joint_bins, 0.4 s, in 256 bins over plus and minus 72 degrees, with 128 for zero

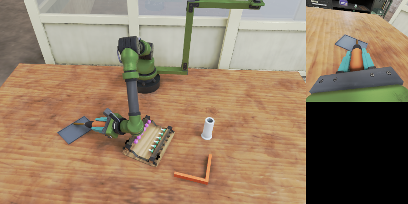R joints 8 52 12 91 -100 112 -89, 389 -176 75, -38 -83 -41, -91 24 35, 32. Camera 1109 109 884, -74 -4 -68, -6 100 0

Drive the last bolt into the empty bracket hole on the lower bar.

123 127 127 124 129 133 123 40
